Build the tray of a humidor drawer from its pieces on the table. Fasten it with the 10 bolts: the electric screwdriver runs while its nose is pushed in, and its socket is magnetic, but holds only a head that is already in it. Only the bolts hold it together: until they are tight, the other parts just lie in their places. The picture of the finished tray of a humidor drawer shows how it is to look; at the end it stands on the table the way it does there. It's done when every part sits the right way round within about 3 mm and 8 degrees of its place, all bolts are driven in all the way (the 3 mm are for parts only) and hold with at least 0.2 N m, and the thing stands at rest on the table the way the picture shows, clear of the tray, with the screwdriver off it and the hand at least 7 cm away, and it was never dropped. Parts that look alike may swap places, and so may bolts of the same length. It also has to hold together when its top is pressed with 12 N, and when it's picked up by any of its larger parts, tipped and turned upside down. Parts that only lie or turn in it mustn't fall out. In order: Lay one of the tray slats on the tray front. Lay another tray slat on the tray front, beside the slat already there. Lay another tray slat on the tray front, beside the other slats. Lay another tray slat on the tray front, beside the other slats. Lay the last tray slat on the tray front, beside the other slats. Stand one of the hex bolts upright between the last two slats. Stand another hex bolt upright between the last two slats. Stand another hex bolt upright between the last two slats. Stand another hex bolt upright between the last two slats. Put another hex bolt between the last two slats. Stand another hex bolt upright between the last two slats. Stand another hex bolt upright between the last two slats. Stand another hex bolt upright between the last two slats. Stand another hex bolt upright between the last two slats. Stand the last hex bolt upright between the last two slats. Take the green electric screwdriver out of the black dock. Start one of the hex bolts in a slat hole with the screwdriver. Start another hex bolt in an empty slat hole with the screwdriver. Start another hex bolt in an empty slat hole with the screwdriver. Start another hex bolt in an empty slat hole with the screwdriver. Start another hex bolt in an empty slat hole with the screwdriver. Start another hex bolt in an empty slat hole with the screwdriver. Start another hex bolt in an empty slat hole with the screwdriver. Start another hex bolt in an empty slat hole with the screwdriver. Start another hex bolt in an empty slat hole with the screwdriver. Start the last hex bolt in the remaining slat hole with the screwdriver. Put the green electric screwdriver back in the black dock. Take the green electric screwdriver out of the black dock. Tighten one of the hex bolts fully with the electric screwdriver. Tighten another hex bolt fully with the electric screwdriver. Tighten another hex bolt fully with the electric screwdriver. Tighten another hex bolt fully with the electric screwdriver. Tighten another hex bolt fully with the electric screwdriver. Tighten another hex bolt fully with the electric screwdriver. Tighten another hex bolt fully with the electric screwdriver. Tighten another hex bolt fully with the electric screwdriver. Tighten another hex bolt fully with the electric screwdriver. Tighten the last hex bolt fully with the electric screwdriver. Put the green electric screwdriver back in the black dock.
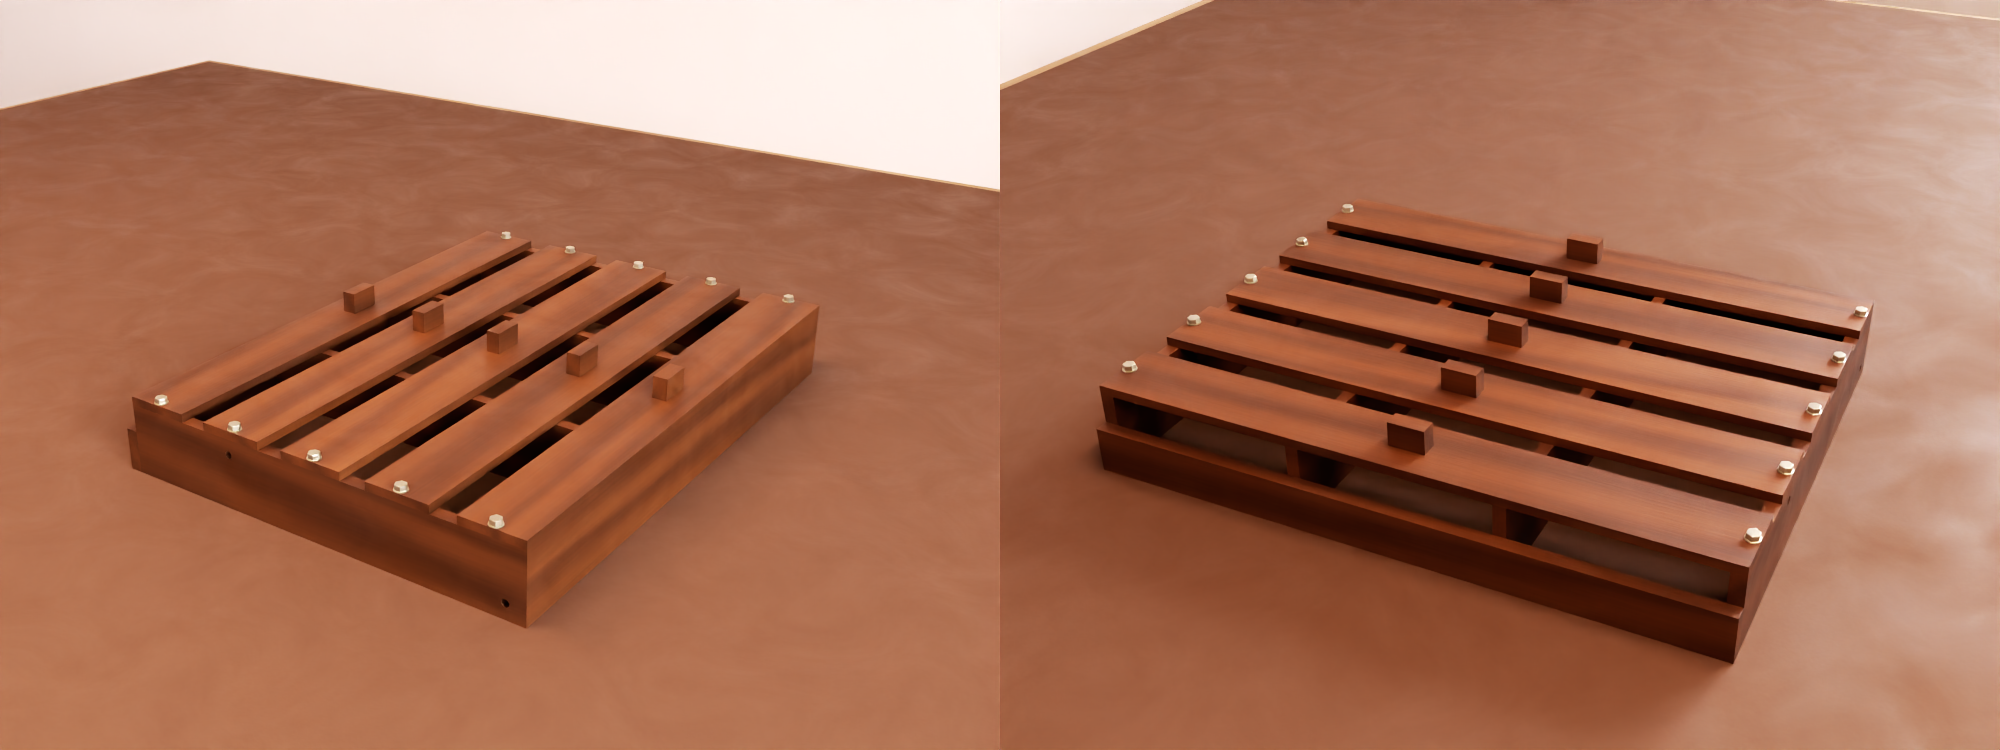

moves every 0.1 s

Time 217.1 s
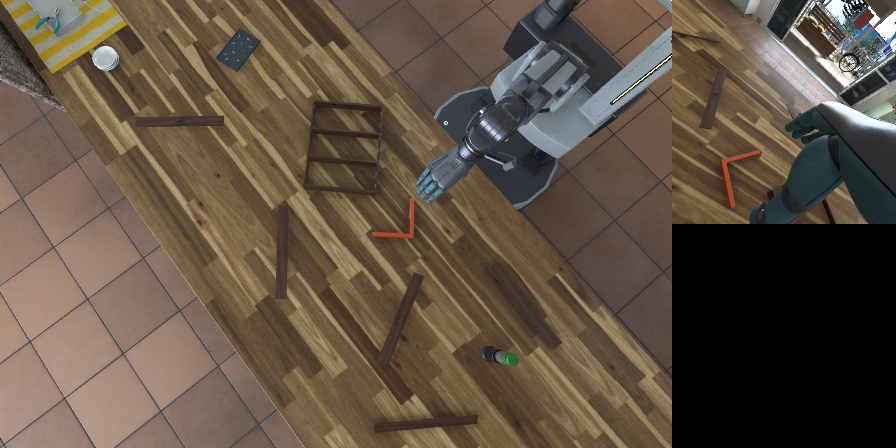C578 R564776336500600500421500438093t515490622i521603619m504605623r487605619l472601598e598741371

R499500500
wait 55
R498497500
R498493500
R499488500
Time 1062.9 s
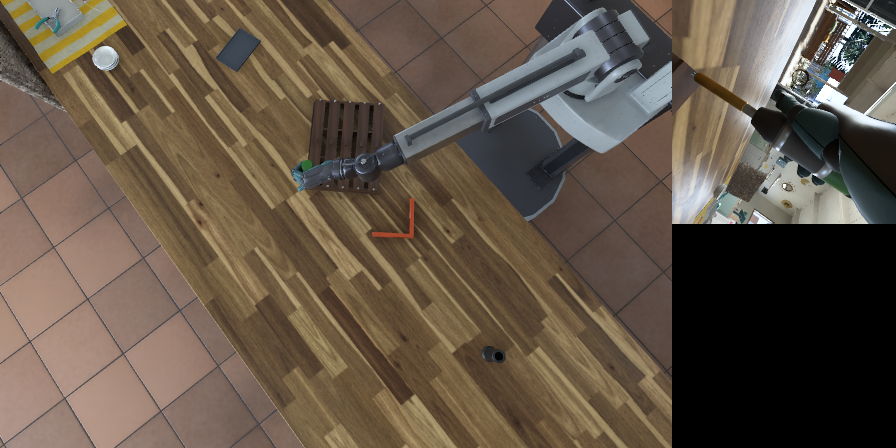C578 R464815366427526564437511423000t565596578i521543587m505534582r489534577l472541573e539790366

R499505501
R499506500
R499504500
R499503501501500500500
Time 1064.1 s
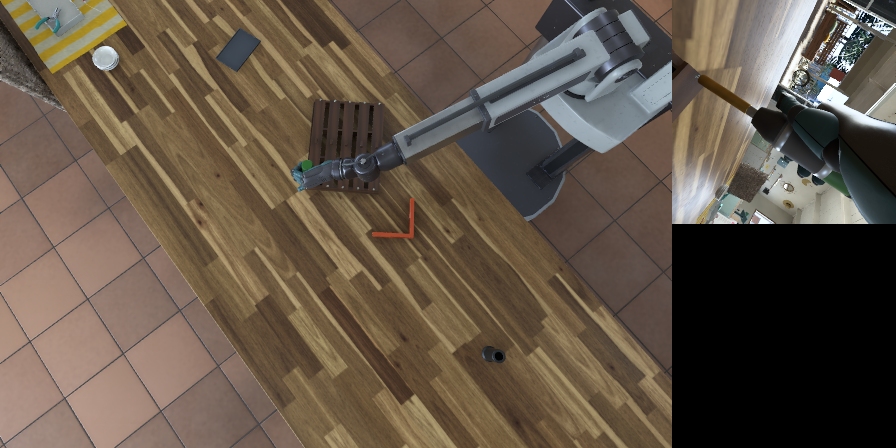C578 R463816366428527564437511423000t564597578i521543587m505534582r489534577l472541573e538791366

R499503501
hold
R499503500
hold
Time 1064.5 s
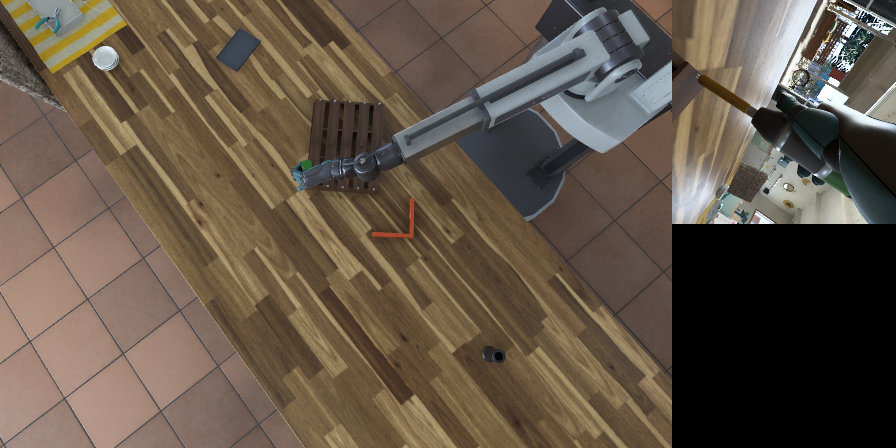C578 R463816367428527564437511423000t564597578i521543587m505534582r489534577l472541573e538791366

hold
hold
R500501499
R501500499
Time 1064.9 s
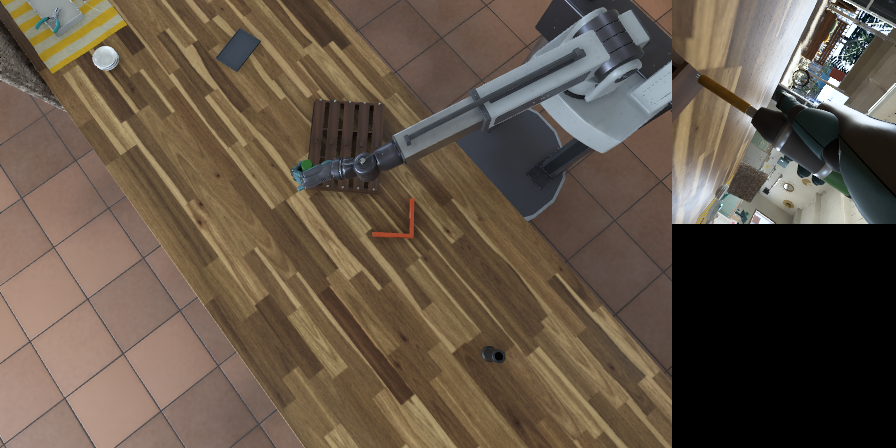C578 R463816367428527564437511423000t564597578i521543587m505534582r489534577l472541573e538790366

R502500500
R501500500
hold
hold
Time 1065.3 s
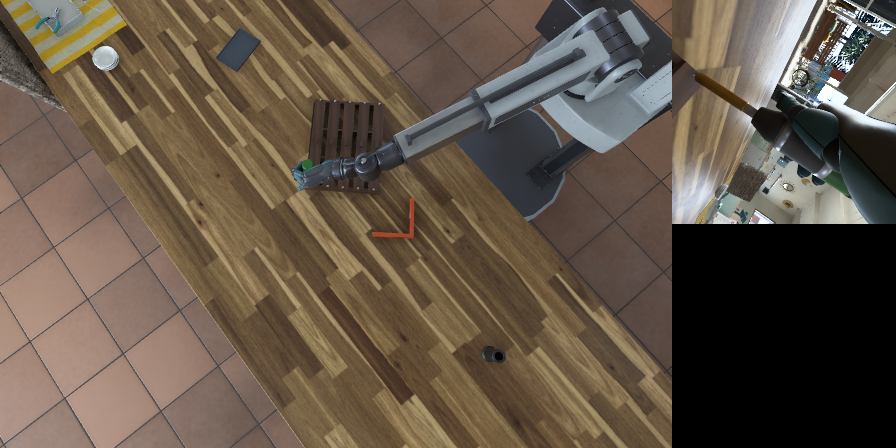C578 R464815367428526564437511423000t565597578i521543587m505534582r489534577l472541573e539790366

R500501500
hold
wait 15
R500500500
R500498500
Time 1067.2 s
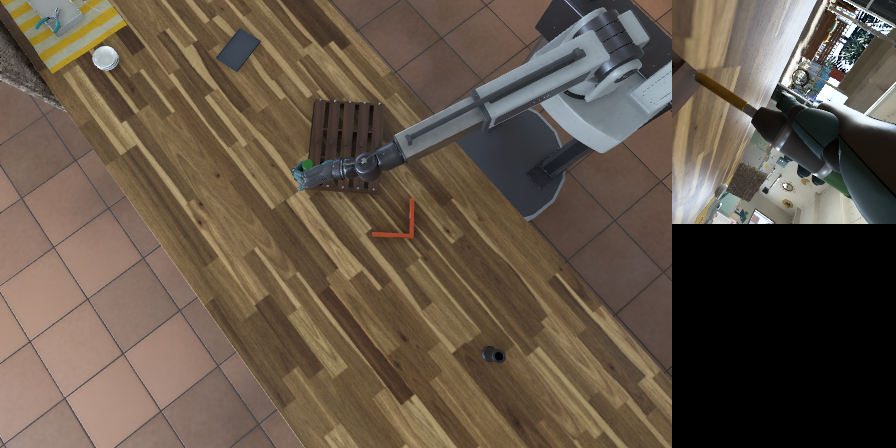C578 R464815367428526564437511423000t565597578i521543587m505534582r489534577l472541573e539790366

R500497500
R500496500
hold
hold
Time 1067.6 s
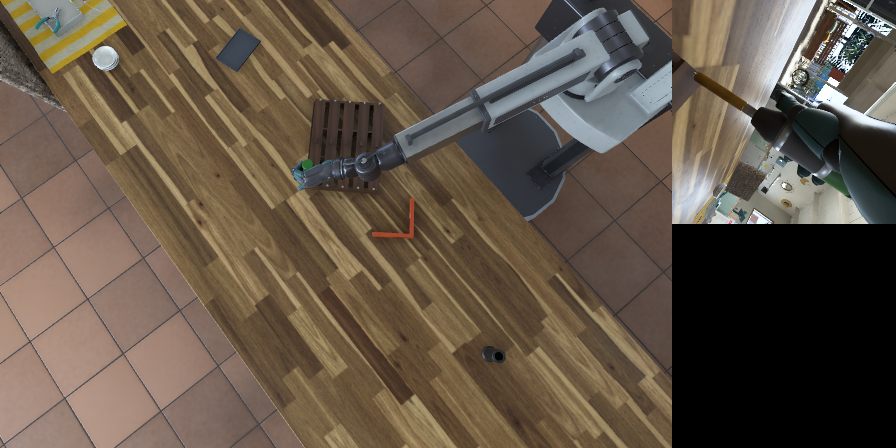C578 R464814367427526564437511423000t565596578i521543587m505534582r489534577l472541573e539789366

hold
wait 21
R500501500
hold
R500501501
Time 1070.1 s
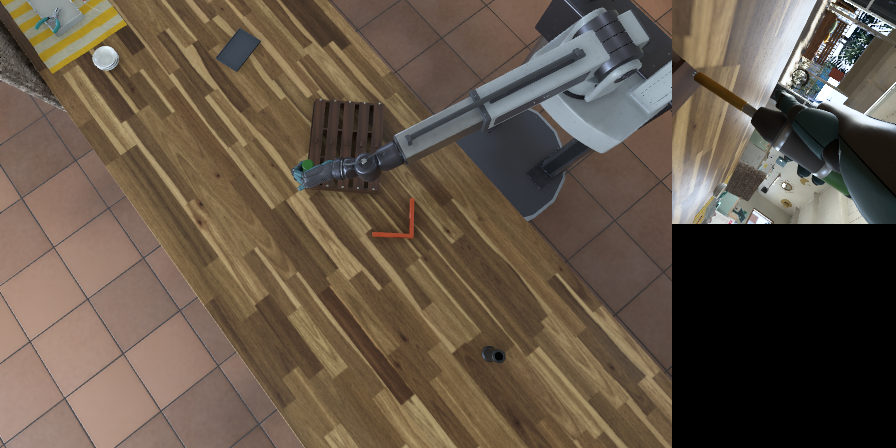C578 R464815367427525564437511424000t565596578i521543587m505534582r489534577l472541573e539790366

hold
hold
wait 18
R500500500
R500501500
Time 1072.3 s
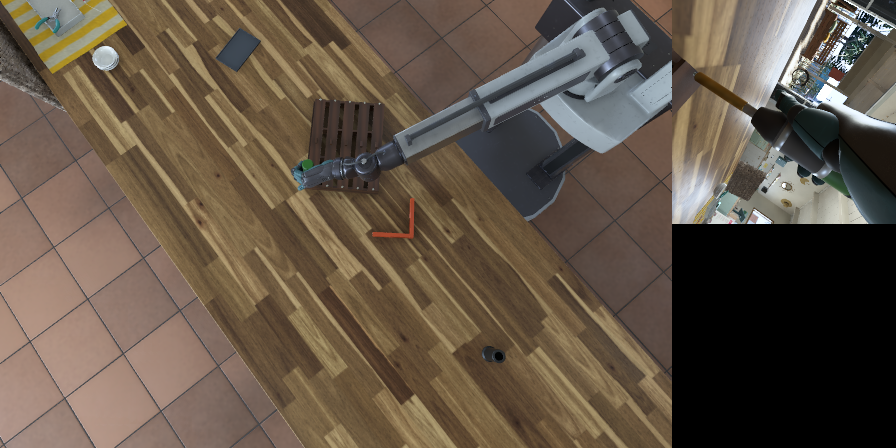C578 R464815367427525564436511424000t565596578i521543587m505534582r489534577l472541573e539790366

R499503501
R498504501
R498505501
hold
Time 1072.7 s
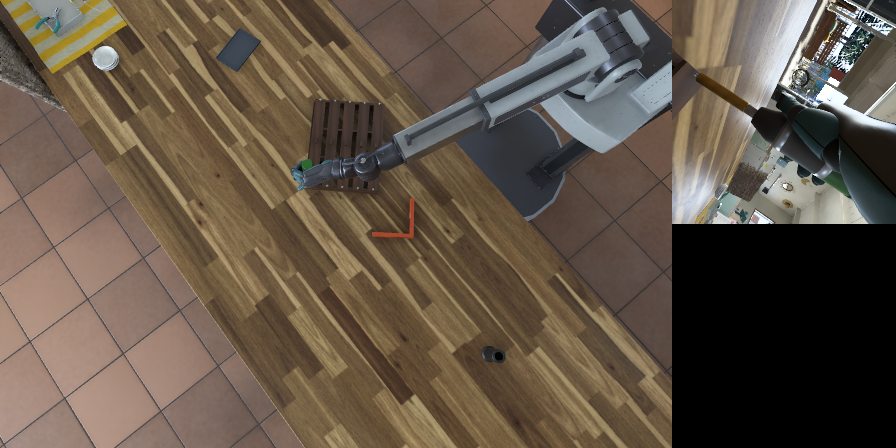C578 R463816367428526564437511423000t565597578i521543587m505534582r489534577l472541573e538790366

R499504501
hold
R498503500
hold
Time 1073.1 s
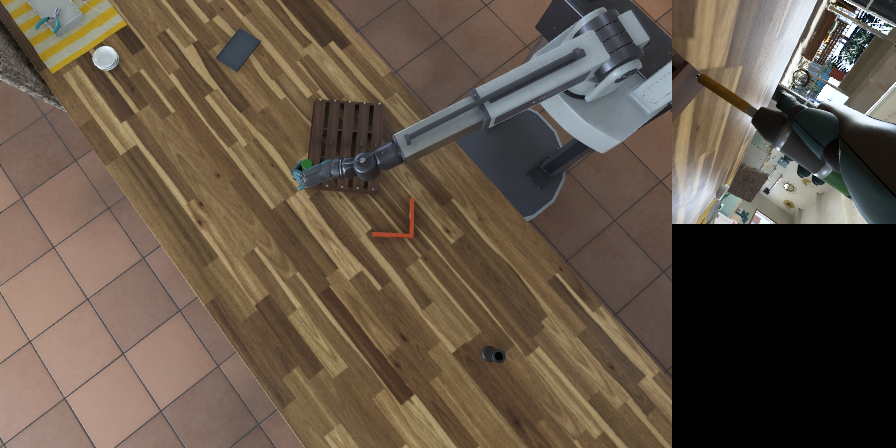C578 R463816367428527564437511423000t565597578i521543587m505534582r489534577l472541573e538790367

R499503499
hold
R500503499
R500502500
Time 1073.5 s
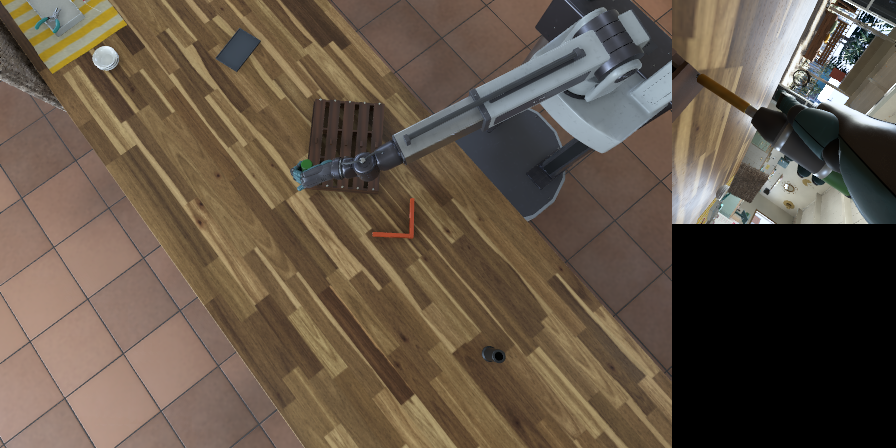C578 R463817367428527564437511423000t565597578i521543587m505534582r489534577l472541573e538791366

hold
hold
hold
R499503499
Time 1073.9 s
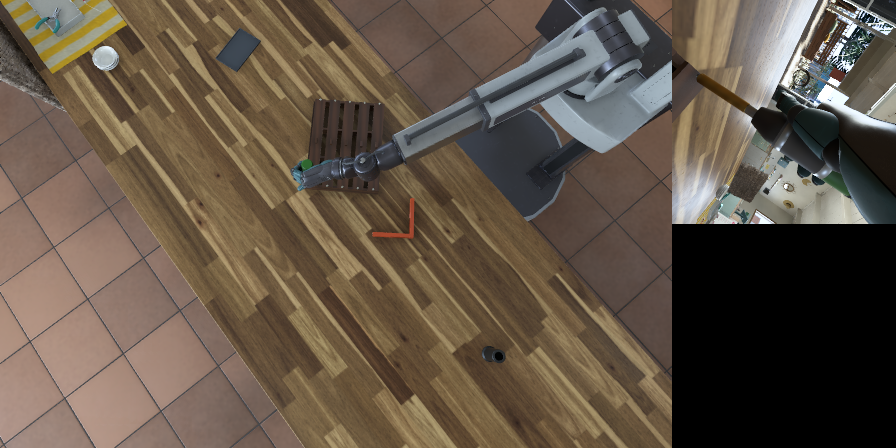C578 R463816367428527564437511423000t565597578i521543587m505534582r489534577l472541573e538791366

hold
hold
hold
R500501500
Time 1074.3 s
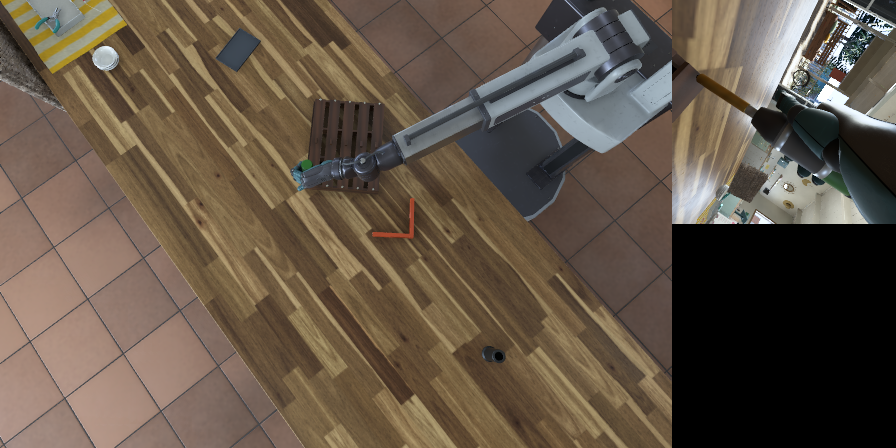C578 R463817367428527564437511423000t565597578i521543587m505534582r489534577l472541573e538791366

R501499499
R501499499
R501499499
hold
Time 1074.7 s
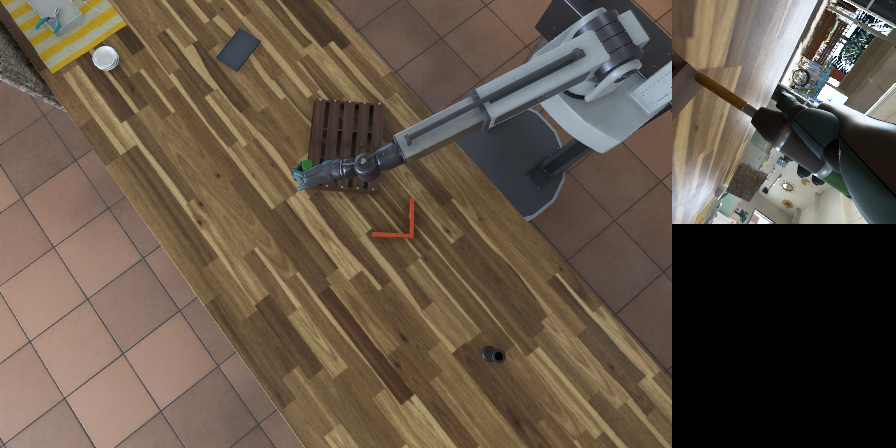C578 R464816367428526564437511423000t565597578i521543587m505534582r489534577l472541573e539790366

hold
hold
hold
hold
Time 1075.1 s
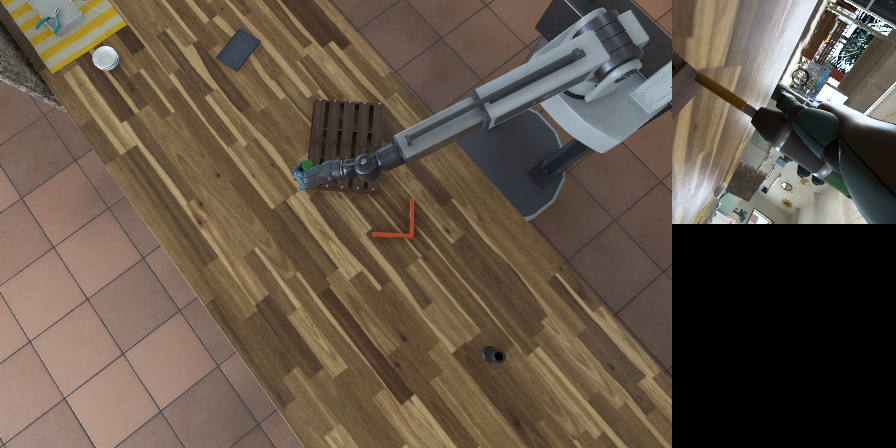C578 R464816367427526564437511423000t565596578i521543587m505534582r489534577l472541573e539790366

hold
hold
hold
hold
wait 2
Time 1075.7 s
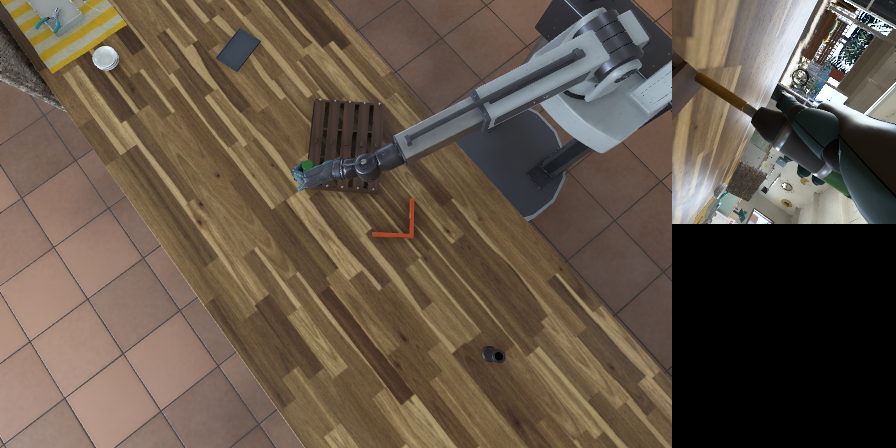C578 R464816367427526564437511423000t565596578i521543587m505534582r489534577l472541573e539790366

R500499499501500499500
R500499497503500499500
R499498494505500498500
R498498490509500497500
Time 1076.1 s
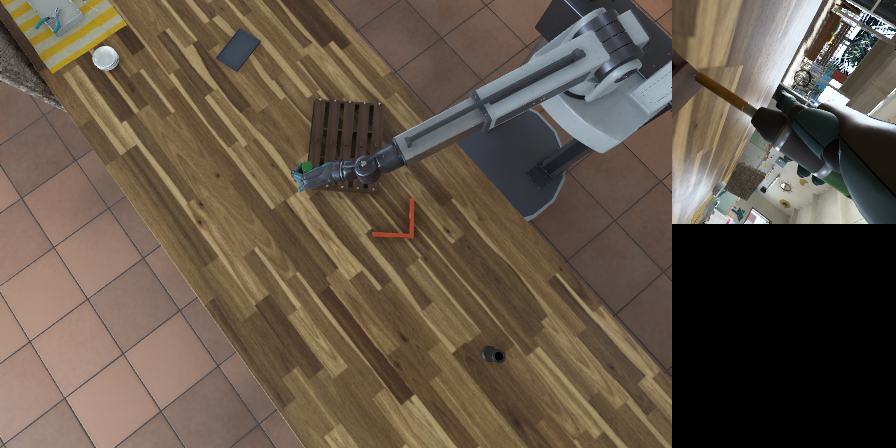C578 R464816365428523565437515424000t565596578i521543587m505534582r489534577l472541573e538790364

R497498487512500497500
R497499485514500496500
R497500485515500496500
R497501485515500496500
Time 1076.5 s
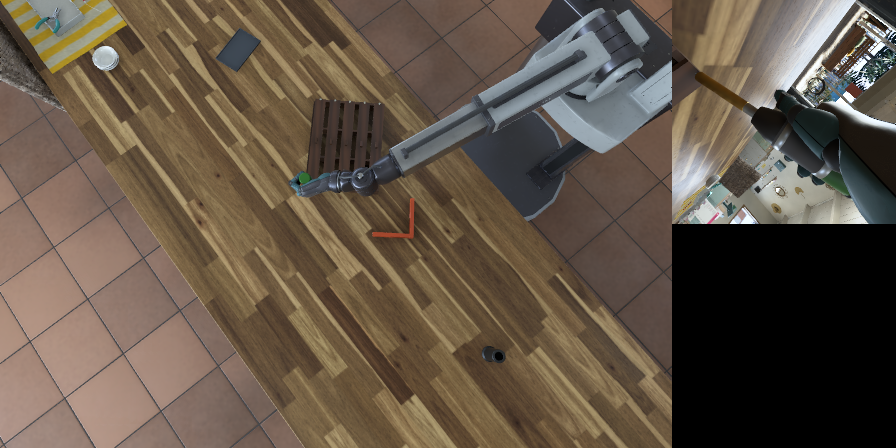C578 R462815360429513569437532429000t565597578i521543587m505534582r489534577l472541573e536791355

R498501486514500496500
R498502488512500496500
R498501490509500497500
R499499493505500498500
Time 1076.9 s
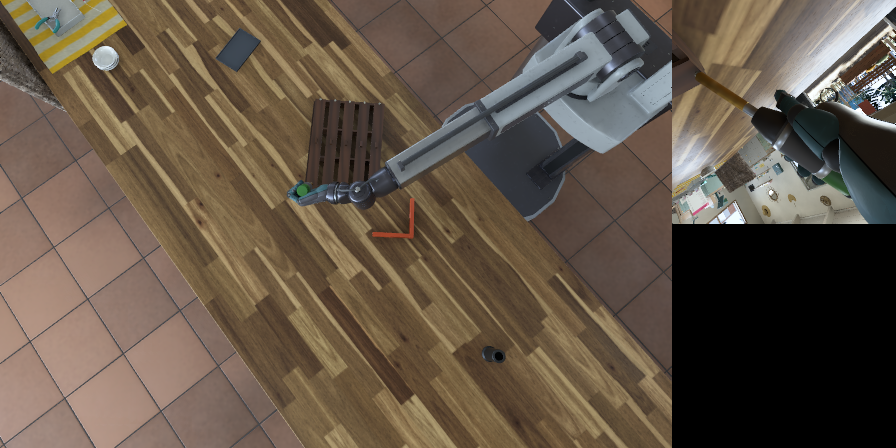C578 R461816354429503570439547436000t565597578i521543587m505534582r489534577l472541573e534792348

R500496497
R500495501498500499500
R500496504496500500500
R501496506494500501500
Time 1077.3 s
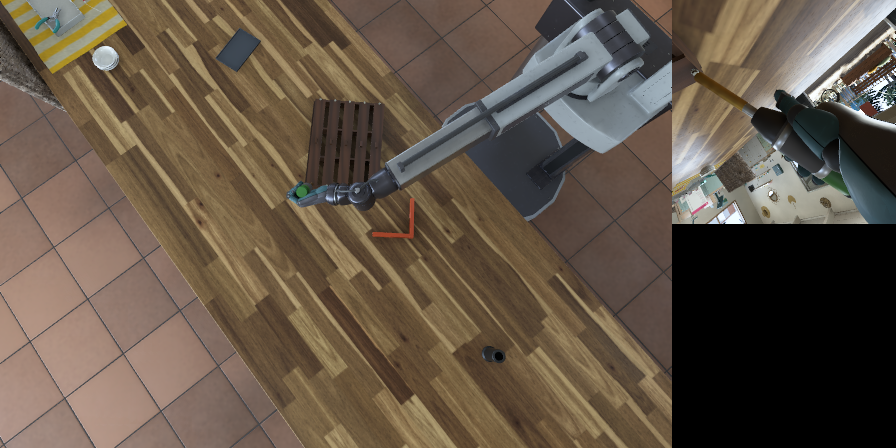C578 R461814354429504570439546436000t565596578i521543587m505534582r489534577l472541573e534791348

R502496507492500501500
R503496510489499501500
R503496512486499502500
R504496515484500503500
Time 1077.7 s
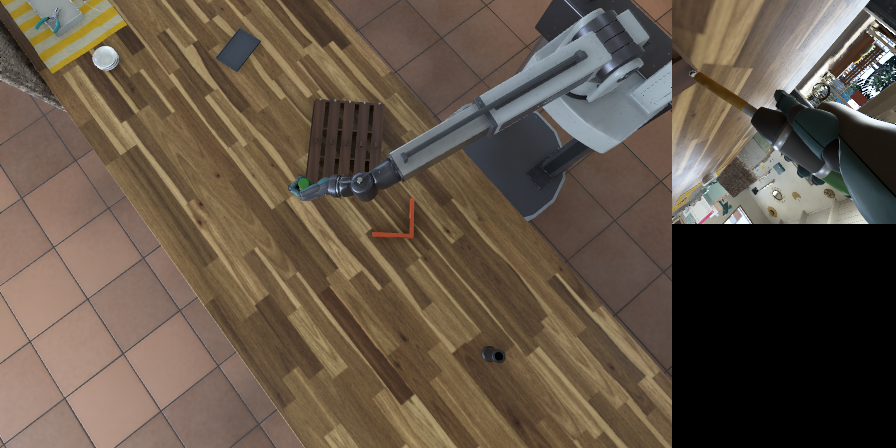C578 R462813358428513569438534429000t565596578i521543587m505534582r489534577l472541573e536788354

R504496515484500503500
R504497514485500503500
R503497512488500502500
R502498509492500501500
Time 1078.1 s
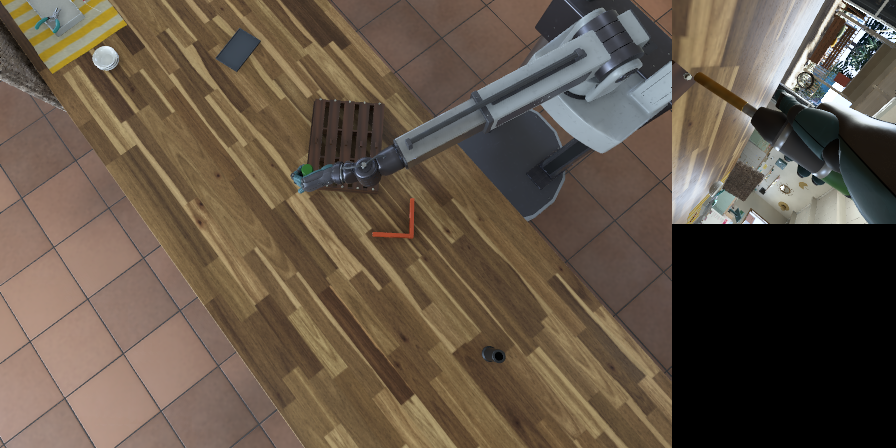C578 R464812364428524565437516424000t565596578i521543587m505534582r489534577l472541573e539787363

R502499505495500501500
hold
hold
hold
hold
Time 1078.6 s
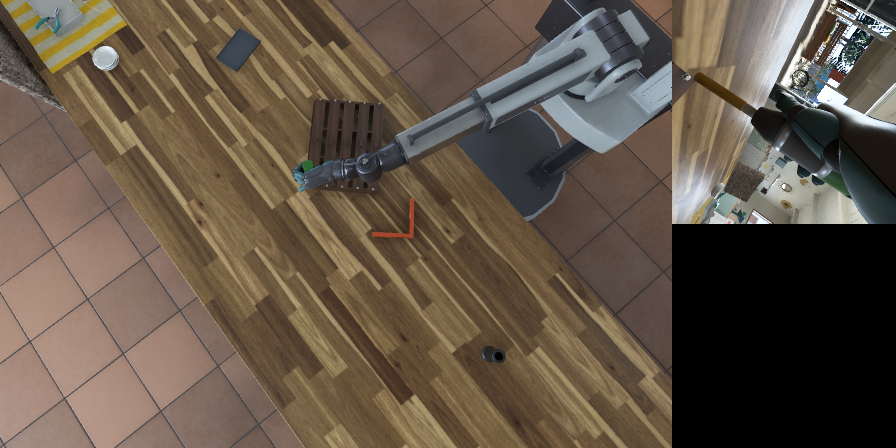C578 R465812365427525564437512423000t565596578i521543587m505534582r489534577l472541573e540787365

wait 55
R501499499
R505498495
R511496490499499499500
R518495481499497499500
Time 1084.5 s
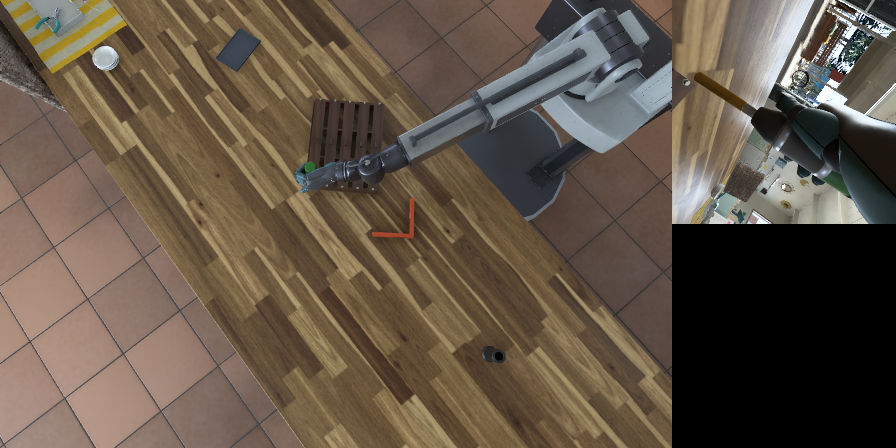C578 R467812363427526563437512423000t565596578i521543587m505534582r489534577l472541573e542786363

R523493473500496500500
R529492468500496500500
R533491466500495499500
R535490464500495499500
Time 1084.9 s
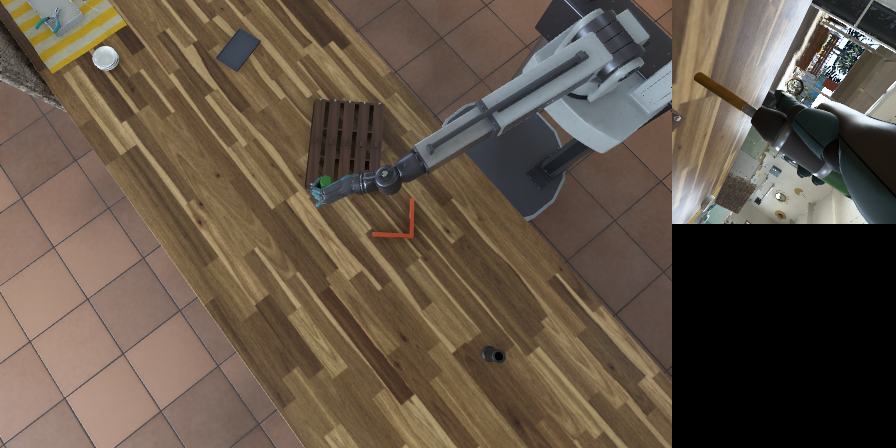C578 R479809350423526558443512419000t565596578i521543587m505534582r489534577l472541573e553784356

R535490463499495499500
R536491463499495500500
R536492464500495500500
R535492464500495499500
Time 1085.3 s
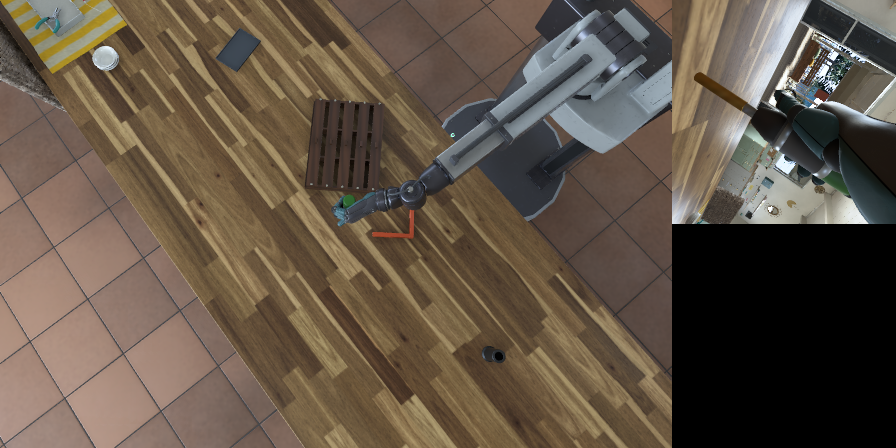C578 R494805334419526552449512415000t565596578i521543587m505534582r489534577l472541573e568780346

R535492463500494499500
R535493463500494499500
R536494463499495499500
R535493463499495500500
